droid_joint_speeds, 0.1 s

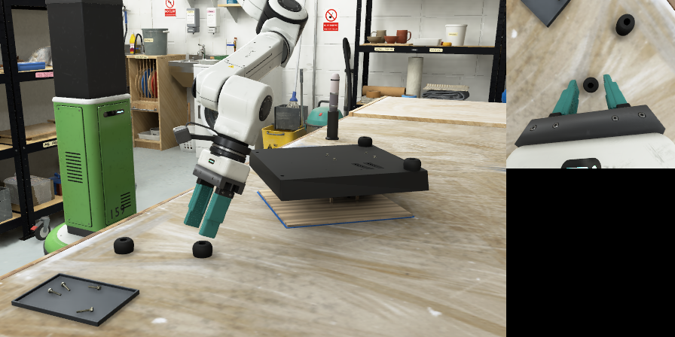R joints 17 55 97 69 107 51 34, 639 -511 54, -21 -36 -91, -87 50 0, 47. Torso joints 567. Base. Camera 1106 -1212 375, -45 86 -26, 89 46 0

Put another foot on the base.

[0.13, -0.06, -0.03, -0.27, -0.09, -0.10, 0.18, 0.50, 0.000, 0.000, 0.000, 0.00]
